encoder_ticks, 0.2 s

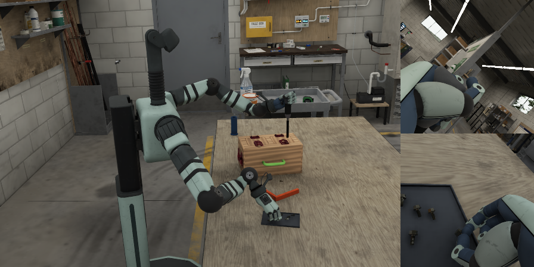R joints 22 57 122 118 -62 102 -102, 436 -362 14, 29 6 -96, 19 -98 0, 0, tips 15 34 90, 16 45 91, 6 38 53, -8 36 47. L joints 106 15 33 67 -58 24 26, 674 -7 398, 13 -94 30, -95 -21 -24, 0, tips 33 -53 86, 16 -30 65, 5 -27 62, -8 -25 56. Torso joints 691. Base. Camera -135 -1635 892, 20 92 -34, 97 -23 -5
2293,2700,3432,3387,1341,3206,890,0,15,34,90,16,45,91,6,38,53,-8,36,47,3252,2216,2422,2811,1383,2326,2348,0,33,-53,86,16,-30,65,5,-27,62,-8,-25,56,691,0,0,2048

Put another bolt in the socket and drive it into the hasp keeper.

2293,2700,3432,3387,1341,3206,890,0,17,40,87,18,38,87,6,37,53,-8,36,46,3255,2216,2421,2814,1385,2325,2347,0,28,-63,80,17,-36,43,5,-38,45,-7,-37,41,691,0,0,2048
